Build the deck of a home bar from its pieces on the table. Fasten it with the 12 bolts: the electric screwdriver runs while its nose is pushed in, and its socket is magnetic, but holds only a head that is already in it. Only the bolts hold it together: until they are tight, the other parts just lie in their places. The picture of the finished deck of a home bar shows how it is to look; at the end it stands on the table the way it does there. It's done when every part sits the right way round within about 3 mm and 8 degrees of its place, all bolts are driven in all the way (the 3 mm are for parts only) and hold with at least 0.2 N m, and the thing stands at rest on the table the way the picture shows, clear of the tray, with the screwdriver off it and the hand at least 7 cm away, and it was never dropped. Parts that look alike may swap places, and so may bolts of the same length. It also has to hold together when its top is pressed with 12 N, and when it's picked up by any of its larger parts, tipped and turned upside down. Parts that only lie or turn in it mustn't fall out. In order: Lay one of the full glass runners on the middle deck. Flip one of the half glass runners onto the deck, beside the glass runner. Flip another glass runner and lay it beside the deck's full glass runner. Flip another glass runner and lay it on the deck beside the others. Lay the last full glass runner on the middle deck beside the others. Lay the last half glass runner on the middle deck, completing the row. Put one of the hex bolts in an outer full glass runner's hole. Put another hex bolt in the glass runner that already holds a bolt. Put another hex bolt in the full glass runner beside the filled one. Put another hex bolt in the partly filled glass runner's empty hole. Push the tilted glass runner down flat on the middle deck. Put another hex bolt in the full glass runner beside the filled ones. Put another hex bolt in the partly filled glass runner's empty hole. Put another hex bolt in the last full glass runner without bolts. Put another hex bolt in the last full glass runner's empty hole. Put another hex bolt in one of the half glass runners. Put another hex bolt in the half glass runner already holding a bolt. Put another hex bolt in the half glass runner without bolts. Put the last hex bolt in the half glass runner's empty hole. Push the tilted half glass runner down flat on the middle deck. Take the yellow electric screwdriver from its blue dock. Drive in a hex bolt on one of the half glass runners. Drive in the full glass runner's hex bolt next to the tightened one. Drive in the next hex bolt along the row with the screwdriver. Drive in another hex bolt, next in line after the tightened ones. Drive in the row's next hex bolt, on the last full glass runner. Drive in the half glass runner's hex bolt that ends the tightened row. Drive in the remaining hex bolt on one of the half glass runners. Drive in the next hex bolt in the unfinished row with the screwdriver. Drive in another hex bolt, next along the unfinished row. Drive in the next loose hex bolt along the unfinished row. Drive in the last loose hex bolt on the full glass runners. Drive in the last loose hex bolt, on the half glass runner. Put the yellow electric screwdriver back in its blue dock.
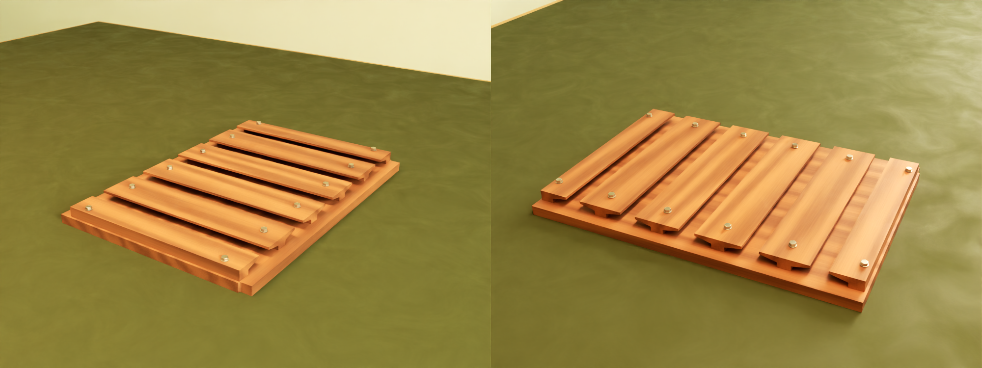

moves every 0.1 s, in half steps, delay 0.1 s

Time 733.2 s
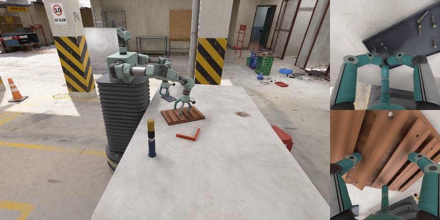C527 R535664561479598493407478470110t500437646i554531647m446531647e493574532 L502668653500600500562500422012t500514633i512493633m488493633e503598722

hold
hold
hold
hold
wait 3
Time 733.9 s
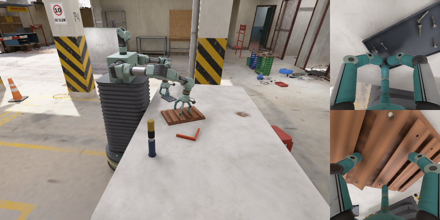C527 R535663561479598493407478470109t500437647i554531647m446531647e493574532 L502668653500600500562500422012t500514633i512493633m488493633e503598722

hold
hold
hold
hold
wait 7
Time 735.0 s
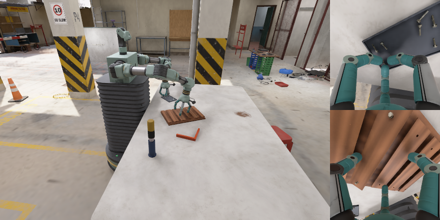C527 R535663561479598493407478470109t500437647i554531647m446531647e493574532 L502668653500600500562500422012t500514633i512493633m488493633e503598722

hold
hold
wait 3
R496498500
R496496500
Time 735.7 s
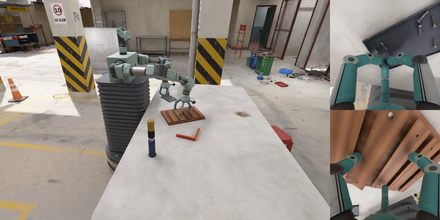C527 R535663561479598493407478470109t500437647i554531647m446531647e493574532 L502668653500600500562500422012t500514633i512493633m488493633e503598722

R496494502t500499501
hold
R498492502
R498492500
